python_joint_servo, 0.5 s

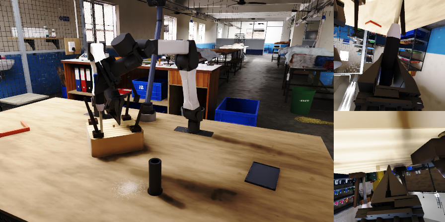R joints 48 3 118 13 79 -10, 322 26 853, 34 65 -69, -89 46 0, 0. L joints 21 13 76 40 45 -31, 453 37 1024, 26 -85 -45, 96 29 1, 33. Camera 1135 604 1220, -88 -37 -30, -39 92 2
right.servo_j([0.836, 0.049, 2.065, 0.229, 1.387, -0.174])
right.gripper.move(0.000)
left.servo_j([0.369, 0.222, 1.330, 0.702, 0.794, -0.533])
left.gripper.move(0.033)

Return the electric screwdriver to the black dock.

left.servo_j([0.369, 0.249, 1.258, 0.753, 0.789, -0.538])
left.gripper.move(0.023)
